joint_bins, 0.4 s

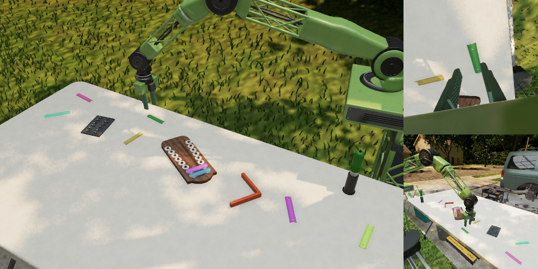R joints -9 69 67 5 51 25, 1030 175 70, -13 5 -99, -33 -94 0, 40. Torso joints 791. Base. Camera 238 1655 1123, 27 -76 -59, -94 -35 1

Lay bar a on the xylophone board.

128 128 127 128 128 128 98 128 126 128 127
